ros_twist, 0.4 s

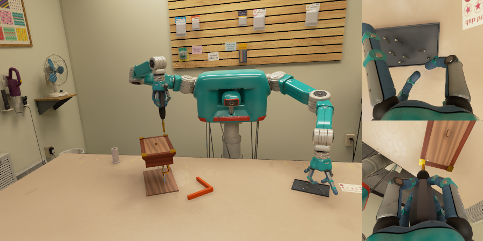R 376 -360 371, 0 0 -100, -18 -98 0, 25, tips 0 -19 122, 20 0 122, 0 19 123, -18 0 122. L 579 365 46, 0 1 -100, -32 95 1, 18, tips 0 16 111, 96 0 108, 0 -16 111, -96 0 109. Base. Camera 1654 -11 643, -95 -19 -27, -17 98 -7

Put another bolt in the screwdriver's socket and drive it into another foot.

right_twist: {linear: {x: -0.002, y: 0.001, z: -0.006}, angular: {x: 0.00, y: 0.00, z: 0.00}}
right_gripper: {position: 0.010}
right_thumb: {thumb_x: 0.000, thumb_y: 0.000, thumb_z: 0.002}
right_index: {index_x: 0.000, index_y: 0.000, index_z: 0.002}
right_middle: {middle_x: 0.000, middle_y: 0.000, middle_z: 0.002}
right_ring: {ring_x: 0.000, ring_y: 0.000, ring_z: 0.000}
left_twist: {linear: {x: 0.000, y: 0.000, z: 0.000}, angular: {x: 0.00, y: 0.00, z: 0.00}}
left_gripper: {position: 0.018}
left_thumb: {thumb_x: 0.000, thumb_y: 0.000, thumb_z: 0.000}
left_index: {index_x: 0.000, index_y: 0.000, index_z: 0.000}
left_middle: {middle_x: 0.000, middle_y: 0.000, middle_z: 0.000}
left_ring: {ring_x: 0.000, ring_y: 0.000, ring_z: 0.000}
cmd_vel: {linear: {x: 0.000, y: 0.000}, angular: {z: 0.000}}
